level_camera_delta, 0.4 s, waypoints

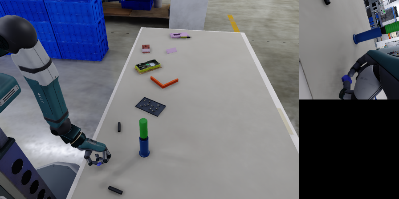R -212 774 458, 9 91 -41, 98 -1 18, 5, tips 18 32 107, 18 60 108, 6 45 65. Base. Camera 1551, 0 66 75, 100 0 0

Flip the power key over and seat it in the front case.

R497498500475479493496t500503498i501497499m500500501 B500500500
